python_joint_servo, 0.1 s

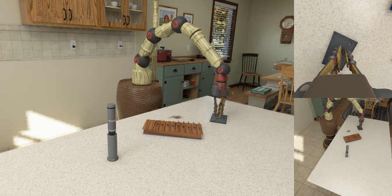R joints -6 32 30 73 0 45 44, 691 75 42, 0 0 -100, -60 -80 0, 13. Torso joints 154. Base. Camera 1307 -1064 474, -72 64 -27, 66 75 2
arm.servo_j([-0.113, 0.562, 0.515, 1.270, -0.002, 0.792, 0.765])
arm.gripper.move(0.013)
torso.move(0.154)
base.move(0.000, 0.000, 0.000)

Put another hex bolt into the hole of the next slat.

arm.servo_j([-0.113, 0.566, 0.517, 1.268, -0.001, 0.787, 0.764])
arm.gripper.move(0.012)
